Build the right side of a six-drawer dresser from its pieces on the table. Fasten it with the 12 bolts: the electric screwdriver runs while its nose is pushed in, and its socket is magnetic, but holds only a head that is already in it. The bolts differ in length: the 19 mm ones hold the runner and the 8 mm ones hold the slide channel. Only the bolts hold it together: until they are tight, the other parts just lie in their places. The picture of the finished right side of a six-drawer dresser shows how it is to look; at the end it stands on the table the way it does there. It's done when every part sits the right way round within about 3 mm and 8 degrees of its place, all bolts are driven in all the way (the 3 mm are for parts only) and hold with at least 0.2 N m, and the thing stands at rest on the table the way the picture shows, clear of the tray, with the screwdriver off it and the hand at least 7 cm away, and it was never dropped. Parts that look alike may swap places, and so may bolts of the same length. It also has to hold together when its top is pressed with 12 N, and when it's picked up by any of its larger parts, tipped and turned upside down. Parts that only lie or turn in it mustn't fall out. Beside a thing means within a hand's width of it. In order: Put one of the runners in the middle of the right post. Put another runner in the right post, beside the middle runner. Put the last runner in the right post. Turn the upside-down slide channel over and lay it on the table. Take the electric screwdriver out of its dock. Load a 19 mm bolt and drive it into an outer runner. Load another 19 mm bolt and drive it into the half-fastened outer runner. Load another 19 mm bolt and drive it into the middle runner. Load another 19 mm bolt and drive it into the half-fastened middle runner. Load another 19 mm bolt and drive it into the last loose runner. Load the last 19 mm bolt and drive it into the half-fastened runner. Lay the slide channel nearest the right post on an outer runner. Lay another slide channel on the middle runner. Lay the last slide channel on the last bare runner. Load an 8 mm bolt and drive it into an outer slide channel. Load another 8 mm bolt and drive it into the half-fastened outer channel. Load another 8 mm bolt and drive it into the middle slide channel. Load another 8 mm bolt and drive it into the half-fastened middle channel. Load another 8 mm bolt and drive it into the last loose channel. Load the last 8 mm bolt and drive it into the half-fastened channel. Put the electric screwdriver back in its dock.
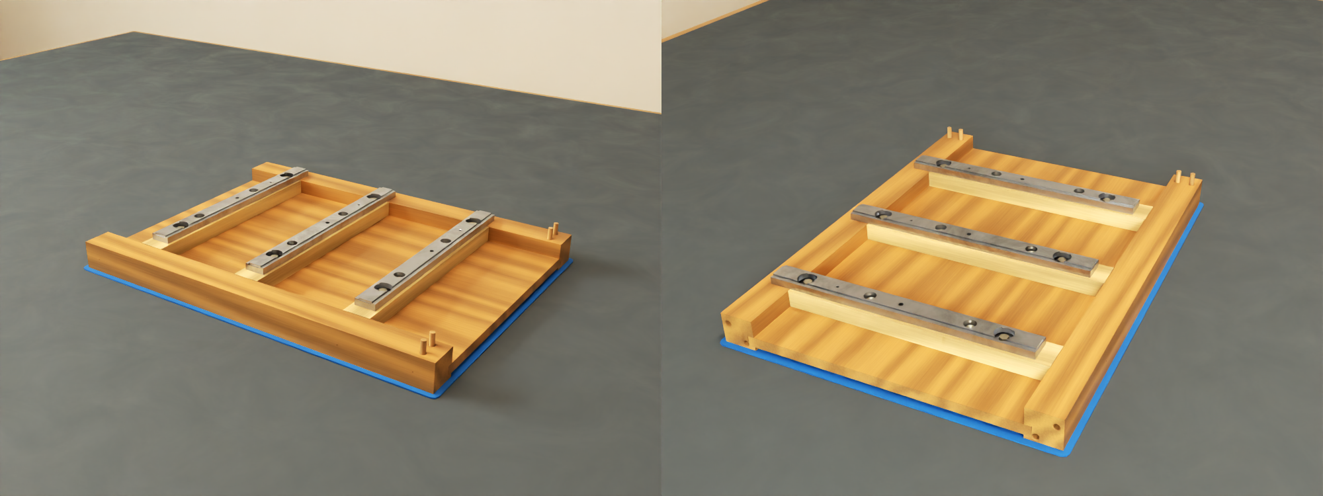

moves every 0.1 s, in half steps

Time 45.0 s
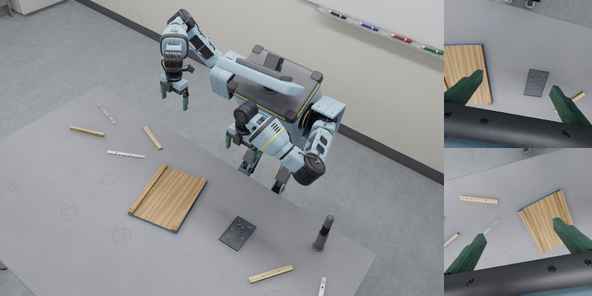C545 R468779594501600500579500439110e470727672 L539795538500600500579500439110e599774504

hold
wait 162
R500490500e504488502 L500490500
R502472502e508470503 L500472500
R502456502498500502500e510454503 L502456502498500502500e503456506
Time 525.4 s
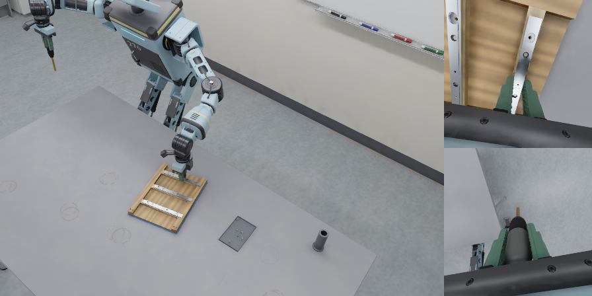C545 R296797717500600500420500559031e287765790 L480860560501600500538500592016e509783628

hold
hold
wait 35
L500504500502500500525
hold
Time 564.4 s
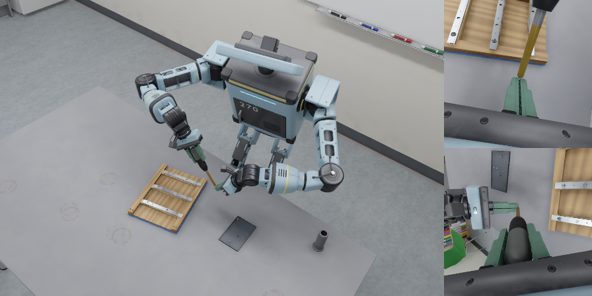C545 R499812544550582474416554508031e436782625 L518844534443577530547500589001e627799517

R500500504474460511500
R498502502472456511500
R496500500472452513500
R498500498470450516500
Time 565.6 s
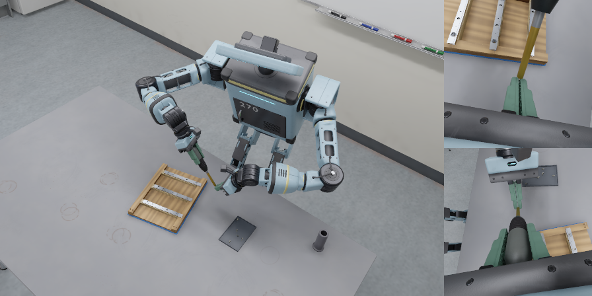C545 R499812544551582474467490406031e436785625 L518843534443577530547500589002e627799517

R502500500466444518500
R502500500468452514500
R500498500483472508500
R500498498
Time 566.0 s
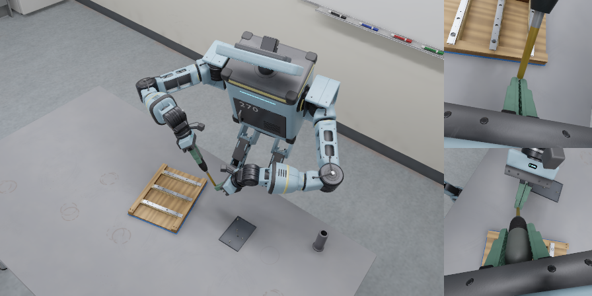C545 R499812544551582474496472404031e437786625 L518844534443577530547500589002e627799517

hold
L500500500
hold
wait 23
L500500500500500500514
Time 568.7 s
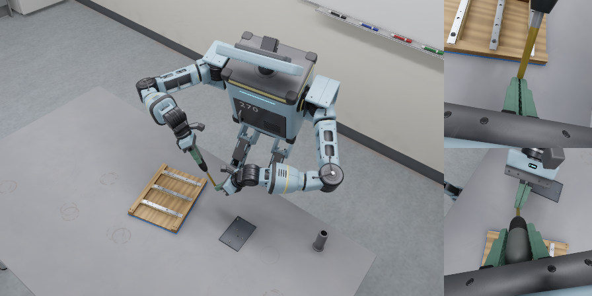C545 R499813544551582474496472404031e437786624 L518844534443577530547500589002e627799517

L500500500500500500509
hold
hold
L500502500
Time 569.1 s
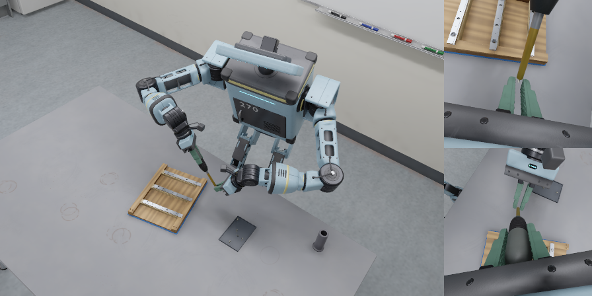C545 R499813544551582474496472404031e437787624 L518844534443577530547500589011e627799517

R498494502 L502504500
R493488505e495488507 L504506499
R487482506502502498500 L507510493496504500500
R483480510506510499500 L512514485492508499500
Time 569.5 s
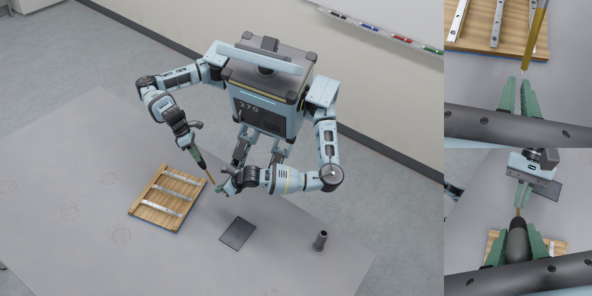C545 R497810545551582474494474404031e436785625 L519845533444577530548501588011e627800518

R472484515516524500500 L520516470482520498500
R465490520528538501500 L526516455468534496500
R461498523536554500500 L532516439461548493500
R456504527540564501500 L537518430457558491500
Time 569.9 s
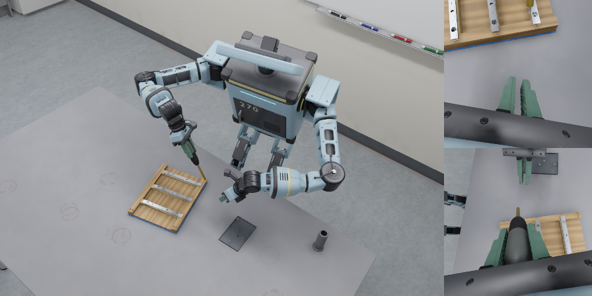C545 R489809550542588478462495408031e434781628 L526849522455586524572519567011e627797517

R454506527540568503500 L538518424457562491500
R454508527538570505500 L537518426459564489503
R456508527535572506500 L537516426462566485500
R457510525533574508500e495478509 L537516426466566484495
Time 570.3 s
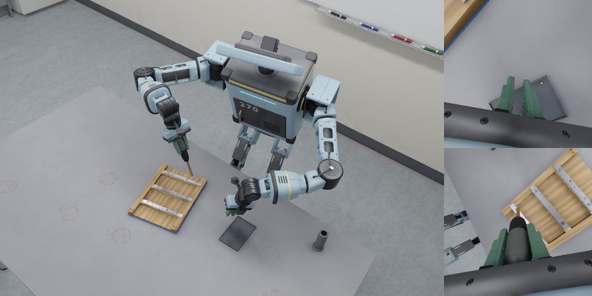C545 R480811555528595485420515443031e433777631 L534853505473595515596524517012e624792515

R457510525531574510500 L539516426470568482500
R457512525527576511500 L539516426472568480500e472476497
R457512525523576513500 L535512428476566481500
R459514525521576513500 L532512435480560479500
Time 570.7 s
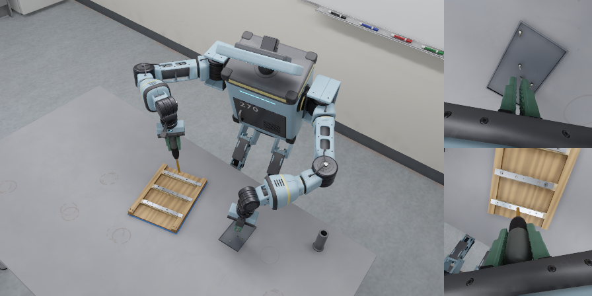C545 R470814561513599493401513499031e432773634 L542856489492600504593509465007e618787514

R461514525518574514500 L526512451488546482500
R463512524514566514500 L516506470493530489500
R474508517509550511500 L508502485497514496500
R485504510505532509500
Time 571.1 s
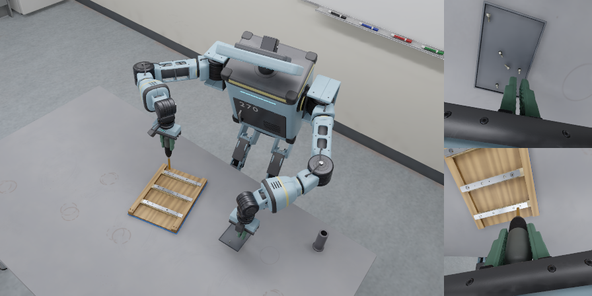C545 R463817565502600500410502543031e432773635 L545857483500600501585501447007e614786514

R491502505501514504500
hold
R500498500500500500500
hold
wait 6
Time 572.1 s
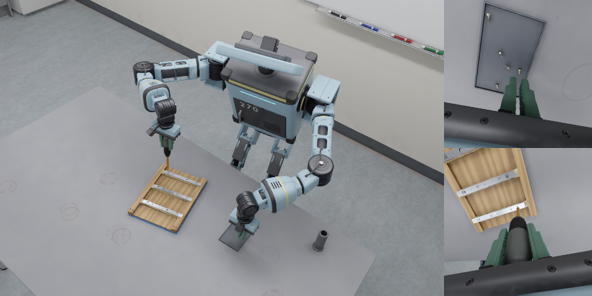C545 R462817566500600500411500546031e431773636 L545857483500600501585501448007e614786514

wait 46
R502506500
R506522501
R506530503
R504524502
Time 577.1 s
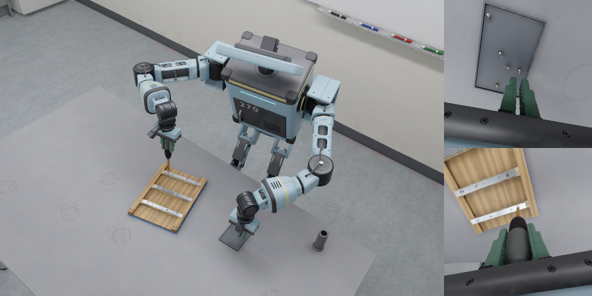C545 R463821566500600500411500546031e432775636 L545857483500600501585501448007e614786514

R500512502
R500504500
hold
R500500500
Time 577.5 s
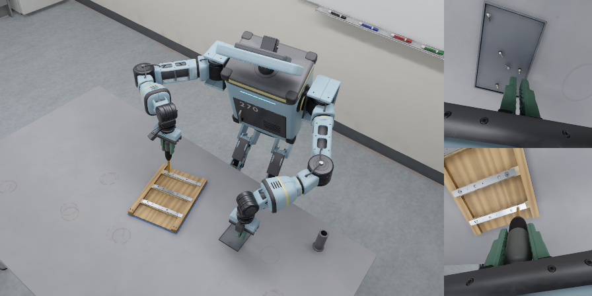C545 R463823566500600500411500546031e432775636 L545857483500600501585501448007e614786514

R500502500
hold
R500502500
hold
